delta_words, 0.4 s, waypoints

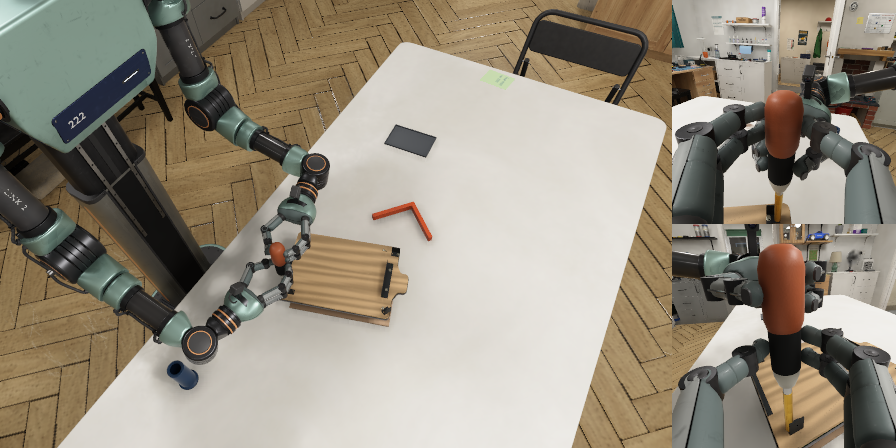R -174 881 477, 62 5 78, 78 -2 -62, 27, tips 0 -21 145, 12 22 147, -12 22 147. L -168 832 489, -31 1 -95, -95 0 31, 28, tips 0 22 145, 12 -23 146, -12 -23 146. Base. Camera 1088, -4 83 56, 100 5 0

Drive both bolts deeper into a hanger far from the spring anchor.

R up 1 tipaway 0 open 17t500492500i500507500m500507500 L up 3 away 1 tipaway 0 close 15t500467484i500526489m500527489 B500500500
